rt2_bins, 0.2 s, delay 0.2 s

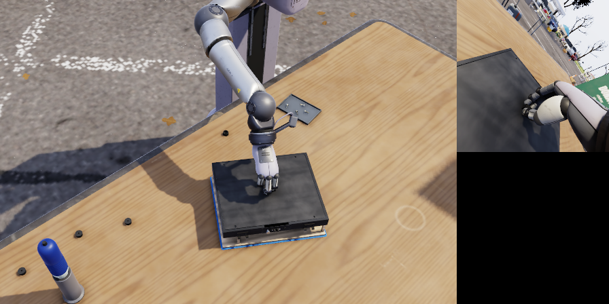R 545 -560 842, 4 -5 -100, 82 -56 7, 3, tips 13 33 104, 19 49 105, 5 49 105, -8 36 47. Base. Camera 984 -1098 1788, -47 44 -77, 67 75 1

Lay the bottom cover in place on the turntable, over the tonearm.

0 129 129 128 128 128 128 255 128 128 128 128 128 128 128 128 128 128 128 128 128 128 128
